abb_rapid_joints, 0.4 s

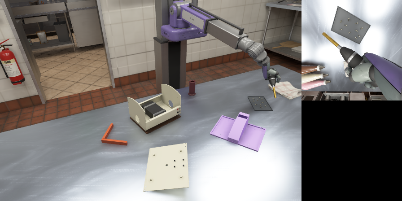R joints -7 80 252 38 -61 127, 862 223 140, 59 77 -25, -30 -8 -95, 0, tips 36 65 102, 19 33 77, 6 29 74, -9 26 68, -21 28 64. Torso joints 692. Base. Camera 1614 -820 711, -80 26 -53, 35 94 -6
MoveAbsJ [-6.8,79.6,252.1,37.7,-61.0,127.3], vmax, fine, tool0;
g_MoveTo 0.0;
Set_thumb [35.9,64.9,102.4];
Set_index [19.2,32.6,76.8];
Set_middle [5.9,28.6,73.9];
Set_ring [-8.6,26.0,68.4];
Set_little [-21.0,28.1,64.4];
Set_torso [691.8];
Set_base [0.0,0.0,0.0];

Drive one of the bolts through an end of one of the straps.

MoveAbsJ [-5.5,76.1,220.5,39.1,-61.1,114.7], vmax, fine, tool0;
Set_thumb [34.4,72.2,97.4];
Set_index [18.4,30.8,52.0];
Set_middle [4.9,28.6,72.9];
Set_ring [-7.6,28.0,56.4];
Set_little [-17.0,29.9,59.1];
